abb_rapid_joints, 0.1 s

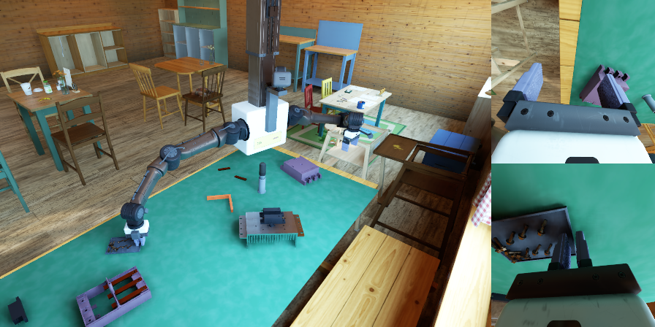R joints 69 88 -96 43 110 -72 -20, 265 -859 24, 0 0 -100, 47 88 0, 13. L joints 56 68 -36 124 92 -115 60, 396 369 207, 0 0 -100, 17 -98 0, 94. Torso joints 209. Base. Camera 1313 -997 1024, -70 48 -53, 56 83 0
T_ROB_R: MoveAbsJ [69.4,88.1,-95.9,43.2,109.7,-71.8,-20.2], vmax, fine, tool0;
T_ROB_R: g_MoveTo 13.0;
T_ROB_L: MoveAbsJ [56.0,68.2,-35.8,123.8,91.9,-115.1,60.1], vmax, fine, tool0;
T_ROB_L: g_MoveTo 94.0;
Set_torso [209.3];
Set_base [0.0,0.0,0.0];

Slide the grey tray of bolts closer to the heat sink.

T_ROB_R: MoveAbsJ [68.0,87.5,-96.6,42.5,111.4,-70.4,-20.7], vmax, fine, tool0;
